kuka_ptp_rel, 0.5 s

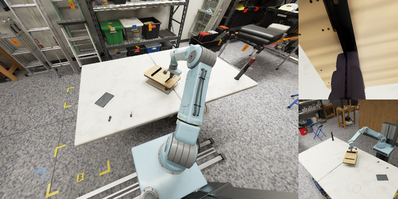R joints 40 52 27 74 -44 70 31, 621 -270 122, 0 1 -100, 86 51 0, 0. Torso joints 475. Base. Camera 11 159 696, 59 -21 -78, -34 -94 0

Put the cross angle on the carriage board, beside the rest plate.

PTP_REL {A1 0.02, A2 0.07, A3 -0.06, A4 0.52, A5 0.11, A6 -0.67, A7 0.41}
GRIP(0.2)
